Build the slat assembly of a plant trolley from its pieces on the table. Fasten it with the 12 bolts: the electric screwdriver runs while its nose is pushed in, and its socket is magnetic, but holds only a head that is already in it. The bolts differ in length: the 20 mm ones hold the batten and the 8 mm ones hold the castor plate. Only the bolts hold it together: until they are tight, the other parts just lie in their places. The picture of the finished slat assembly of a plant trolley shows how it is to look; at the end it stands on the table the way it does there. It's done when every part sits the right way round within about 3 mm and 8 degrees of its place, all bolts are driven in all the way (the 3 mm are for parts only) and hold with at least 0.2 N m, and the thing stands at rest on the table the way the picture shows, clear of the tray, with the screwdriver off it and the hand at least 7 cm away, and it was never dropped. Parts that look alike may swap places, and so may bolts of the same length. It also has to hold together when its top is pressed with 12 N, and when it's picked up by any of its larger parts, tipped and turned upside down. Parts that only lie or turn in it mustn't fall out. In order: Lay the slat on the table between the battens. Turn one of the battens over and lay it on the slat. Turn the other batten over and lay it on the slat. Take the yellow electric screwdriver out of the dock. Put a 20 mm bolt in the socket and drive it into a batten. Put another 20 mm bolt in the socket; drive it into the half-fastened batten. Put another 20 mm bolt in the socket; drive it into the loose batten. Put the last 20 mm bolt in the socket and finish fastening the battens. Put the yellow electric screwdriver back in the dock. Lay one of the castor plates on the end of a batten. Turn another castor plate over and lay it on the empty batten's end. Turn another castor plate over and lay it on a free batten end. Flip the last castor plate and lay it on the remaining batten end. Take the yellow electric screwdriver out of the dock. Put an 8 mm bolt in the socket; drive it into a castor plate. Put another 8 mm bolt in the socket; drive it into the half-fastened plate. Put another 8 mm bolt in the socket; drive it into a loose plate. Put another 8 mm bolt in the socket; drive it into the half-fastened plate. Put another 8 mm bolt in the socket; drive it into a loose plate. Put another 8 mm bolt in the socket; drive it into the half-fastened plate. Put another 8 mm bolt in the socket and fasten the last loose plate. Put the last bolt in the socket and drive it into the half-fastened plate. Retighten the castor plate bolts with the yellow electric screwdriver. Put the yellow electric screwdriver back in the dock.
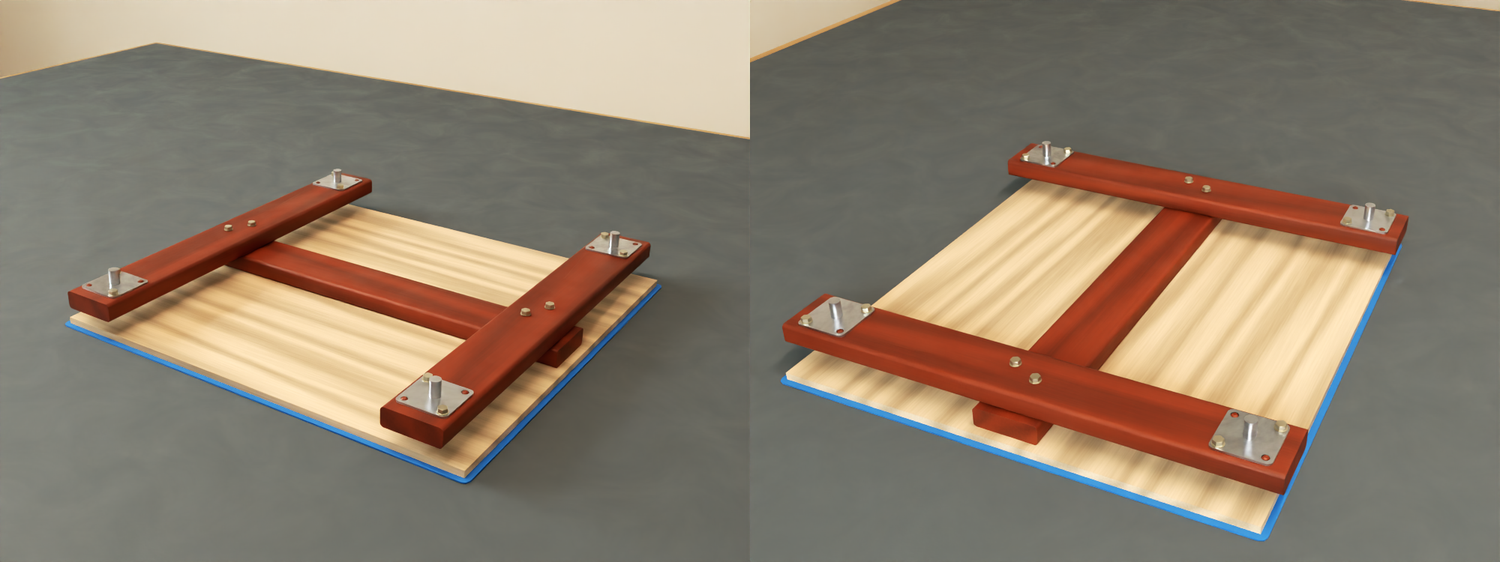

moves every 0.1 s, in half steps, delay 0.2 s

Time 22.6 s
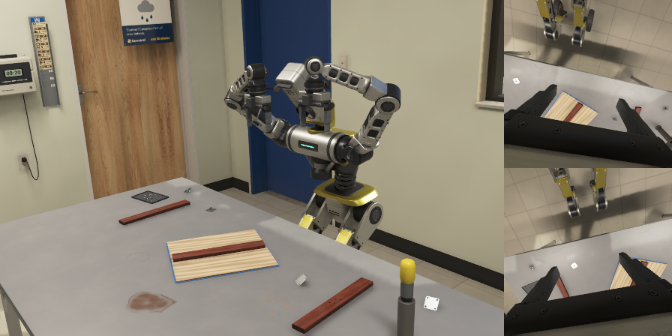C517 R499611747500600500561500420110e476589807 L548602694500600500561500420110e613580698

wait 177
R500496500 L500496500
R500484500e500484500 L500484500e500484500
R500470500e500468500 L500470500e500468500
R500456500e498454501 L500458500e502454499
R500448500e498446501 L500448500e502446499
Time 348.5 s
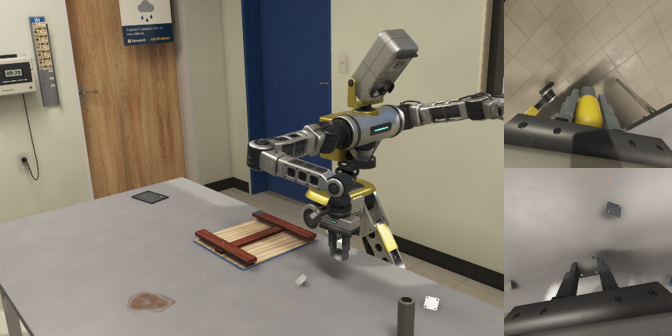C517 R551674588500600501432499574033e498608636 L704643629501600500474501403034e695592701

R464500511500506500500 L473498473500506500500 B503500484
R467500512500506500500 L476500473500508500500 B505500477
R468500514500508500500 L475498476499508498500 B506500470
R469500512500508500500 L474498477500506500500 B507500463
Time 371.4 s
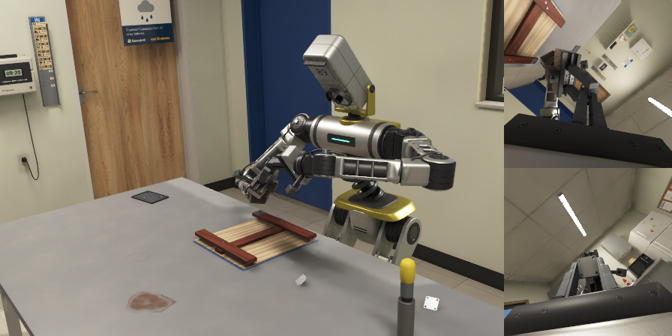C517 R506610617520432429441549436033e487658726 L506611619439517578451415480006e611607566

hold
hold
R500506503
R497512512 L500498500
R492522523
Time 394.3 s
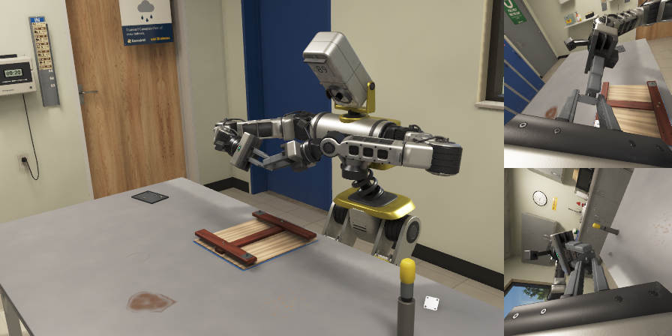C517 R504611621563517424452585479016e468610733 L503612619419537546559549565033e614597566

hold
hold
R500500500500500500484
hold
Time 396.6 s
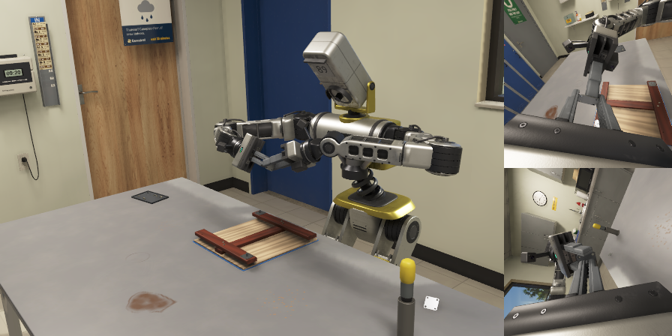C517 R506611619563517424452585479006e468610732 L503612619419537545559549564033e614597566

hold
hold
L508496497
L517492490
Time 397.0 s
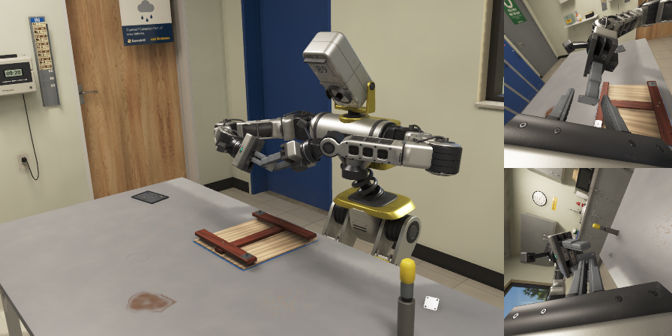C517 R506612619563518424451585479006e468610732 L503612619419537545559549564050e614597566

L531486482
L544482475
L542482477
L534484483
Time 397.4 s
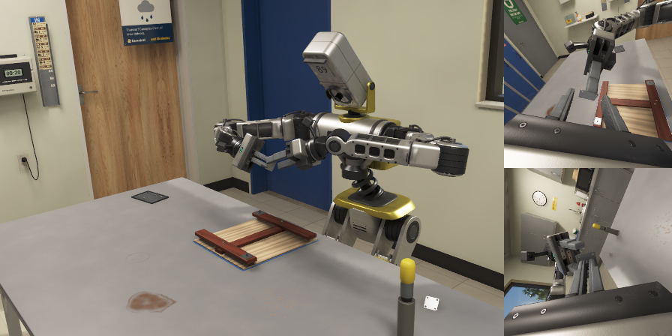C517 R506611619563518424451585479006e468610732 L508609616419537545559549565050e618598566

R494506505501500504500e500490507 L520490490
R488514514503500510500
R471528528505498521500
R456546542511494532500
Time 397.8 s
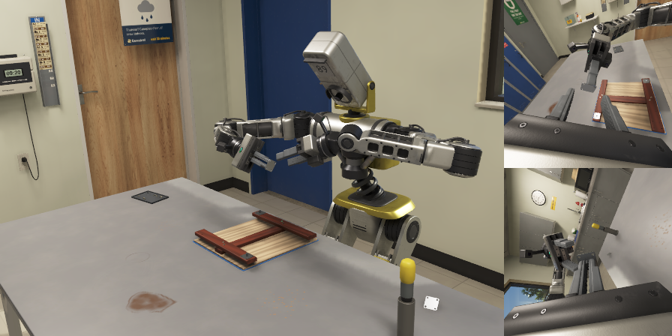C517 R505612619563519424450584480006e468609732 L514606613419537545559549565050e627599567

R443556551512492541500
R438564557515490544500
R435564560515488544500
R435562560515486544500
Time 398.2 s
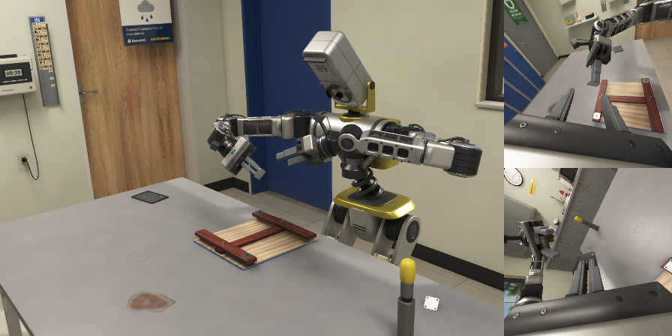C517 R496622629559539429431571482006e469606738 L514607613419537545559549565050e627599567

R436562559517484544500
R437562556519482543500
R435564557518480541500
R434562558518478541500
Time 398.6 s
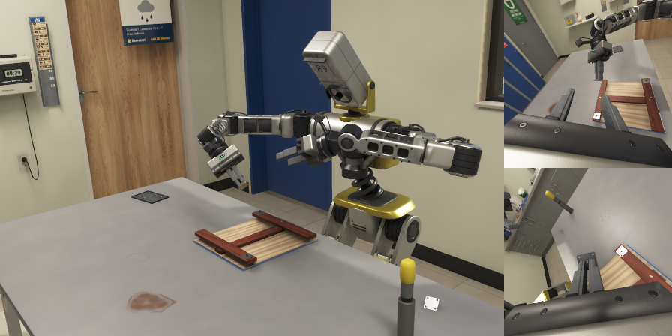C517 R482636641549564441414548481006e470605744 L514607613419537545559549564050e627599567

R433562561519478540500
R433564561521478536500e502492503
R433562561523476535500
R431558562523474535500
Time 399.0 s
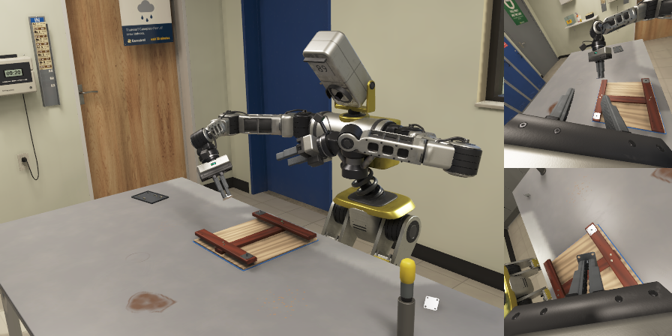C517 R468649654535584458407524471006e471605746 L514607613419537545559549564050e627599567

R433558564525474534500
R433558564525474531500
R433556561527474530500
R433556561527474530500
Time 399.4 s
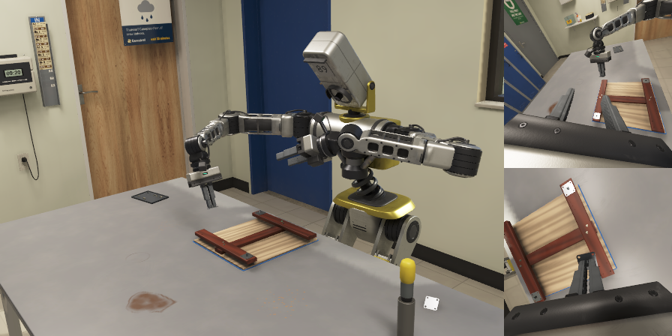C517 R455660666521595476410509458006e471604746 L514607613419537545559549564050e627599567

R445558550522478524500
R463558534516484515500
R482550516509492509500
R493540507
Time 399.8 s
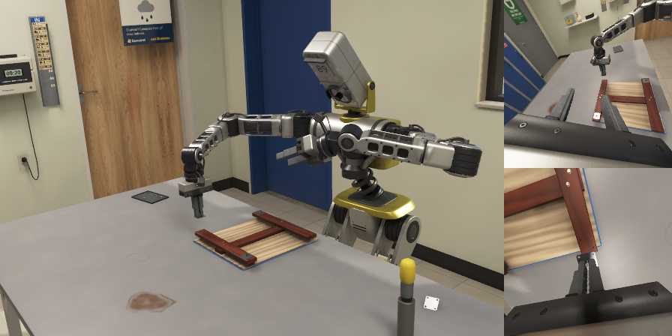C517 R440674679503600497419501442006e470606745 L514607613419537545559549564050e627599567

R498524501501498502500e499500496
hold
hold
hold
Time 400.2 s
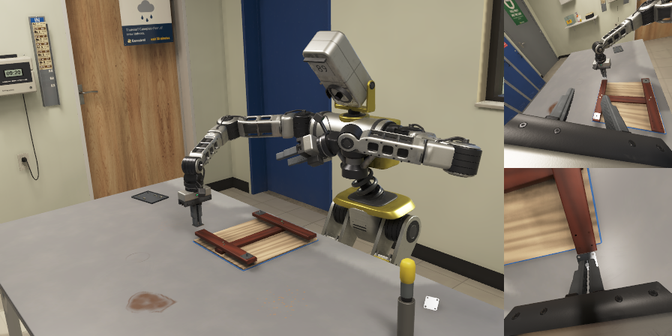C517 R439681681500600500420500439006e470608743 L514606613419537545559549564050e627599567

hold
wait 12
R502500496
R509502489499502498500
R515504479
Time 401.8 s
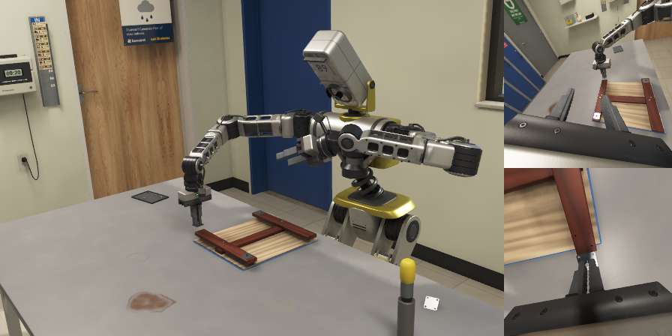C517 R439681680500600500420500439006e470608743 L514607613419537545559549564050e627598567

R520504470499500498500
R519506469499500498500
R515510477
R508512487
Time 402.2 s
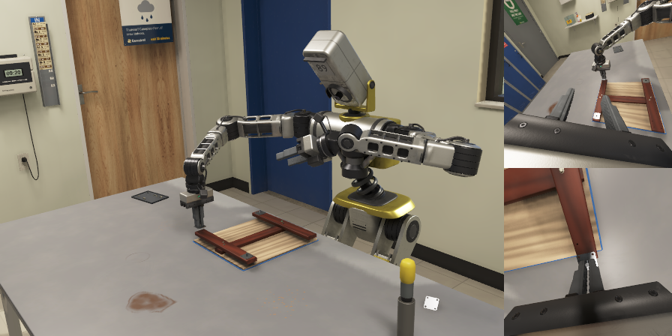C517 R442682677501600500420500440006e469608740 L514607613419537545559549564050e627598567

R502512496
R500510500
R498508501
R498508501
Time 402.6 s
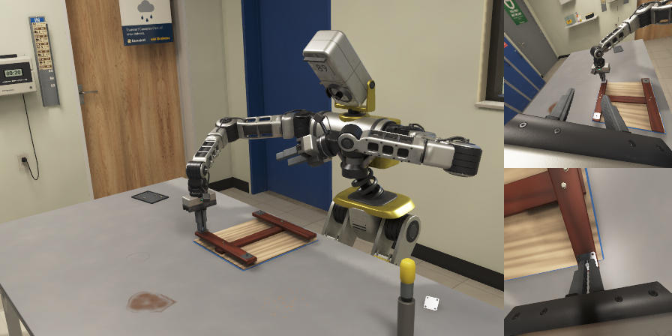C517 R444684673501600499420501440006e469609738 L514607613419537545559549564050e627598567

hold
R498506501
hold
hold
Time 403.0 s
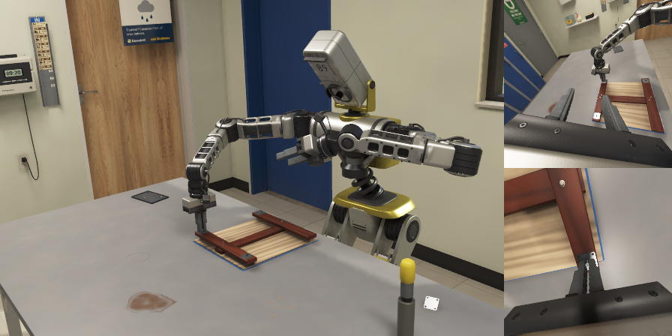C517 R444685673501600499420501440006e469610738 L514606613419537545559549564050e627598567

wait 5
R501502502
R500498503
R501498502
L500500500
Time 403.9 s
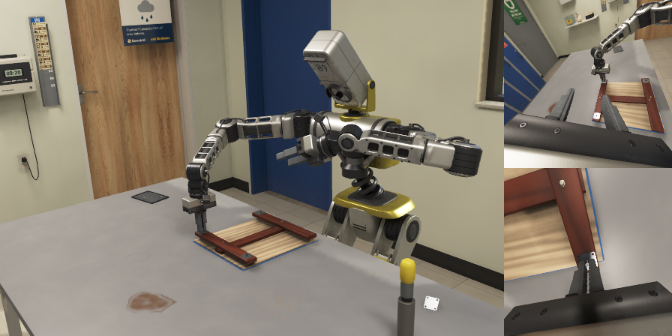C517 R444685673501600499420501440006e469610738 L514607613419537545559549565050e627598567

R502500499
R502504499
R501506502
R501506502
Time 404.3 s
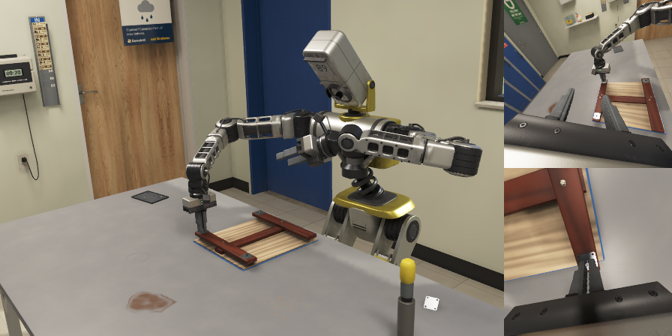C517 R444685673501600499420501440006e469610738 L514607613419537545559549564050e627598567

hold
hold
hold
hold
hold
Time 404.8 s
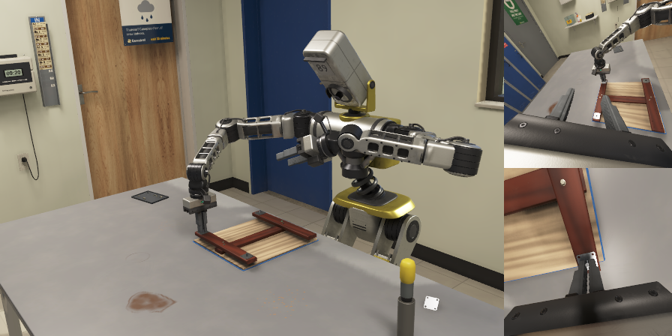C517 R444686673501600499420500440006e469610738 L514607613419537545559549564050e627598567

hold
hold
R500504503502500499524
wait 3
R500496500
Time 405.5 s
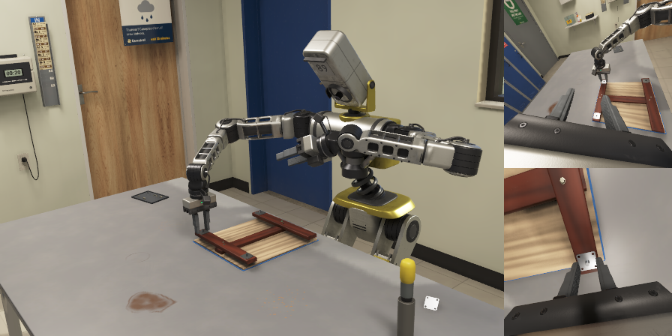C517 R444686674501600500420501440030e469610738 L514607613419537545559549564050e627599567

R498488501
R496476505
R494466509
R493464510
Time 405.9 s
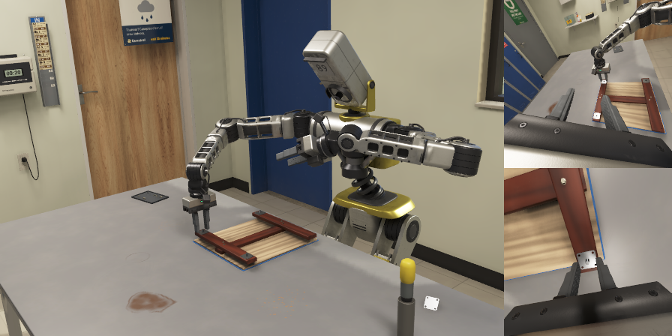C517 R444684674501600500420501440030e469610738 L514607613419537545559549564050e627599567

R494470509
R495480504
R498490501
hold
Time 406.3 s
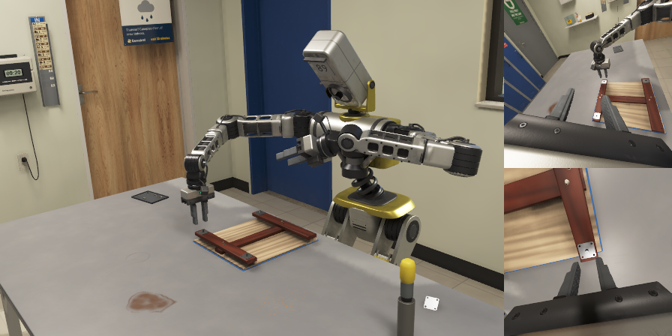C517 R442677676501600500420501440030e469607741 L514607613419537545559549564050e627598567

hold
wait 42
L503502498
L510510490496502498500
L523520481489504495504
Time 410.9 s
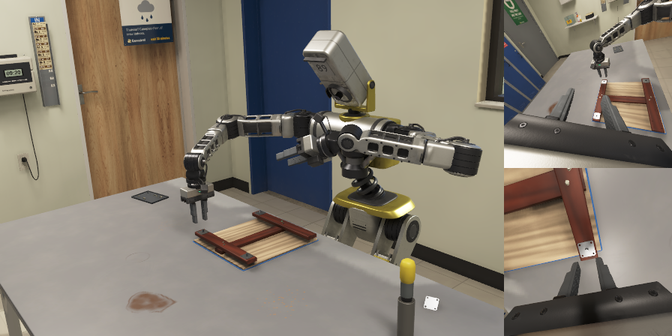C517 R442677676501600500420501440030e469607741 L514607613419537545559549564050e627598567

L541534468480506492500
L557548456475508489500
L563554447471510487500
L566556445469512485500
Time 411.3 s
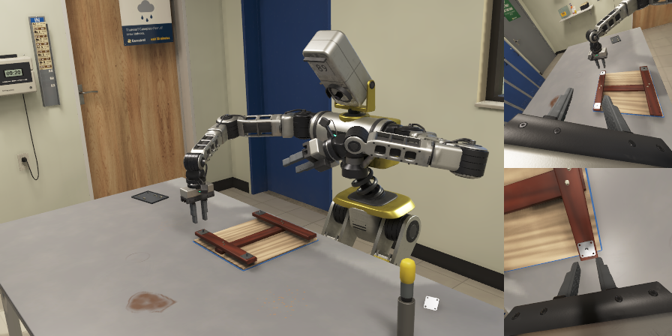C517 R442677676501600500420501440030e469607741 L521612608422545544563553557054e631600568

L570556444469514485500
L574556446469516485503
L572556445469516485500
L569554445471516484496
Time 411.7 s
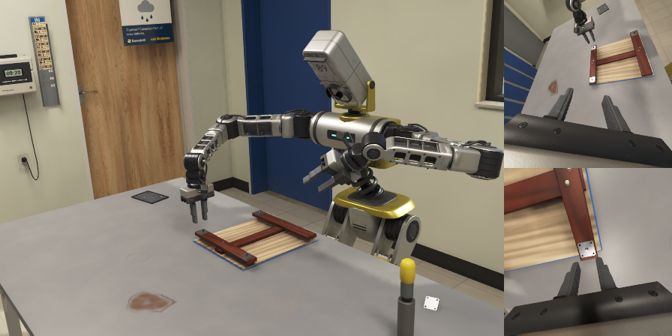C517 R442677676501600500420501440030e469607741 L535624596431562539573557539054e643603571

L567556446473518483500
L567554446473518483500
L567552446473518483500
L568552448474520482500
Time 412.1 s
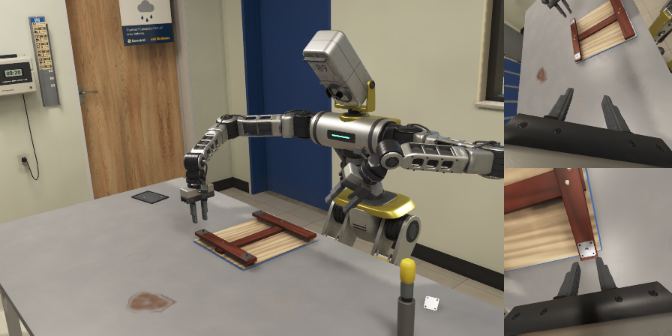C517 R442677676501600500420501440030e469607741 L550636585443576532582554517053e652604575

L570552447476520480500
L572552445476520480500
L570554444477522482506
L570554444479522481503
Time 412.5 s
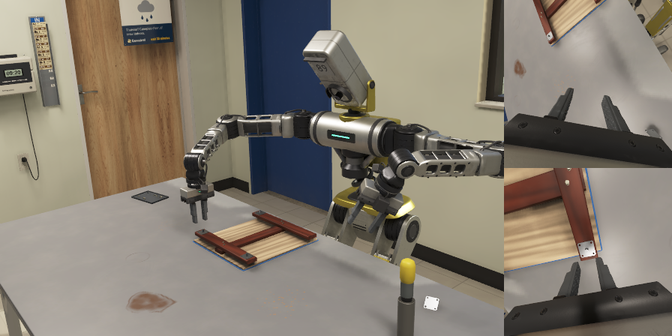C517 R442677676501600500420501440030e469607741 L565647573458588524590544495053e657605578

L570554444480522480500
L572552445479522478500
L570552447479524478500
L570552447482524479500
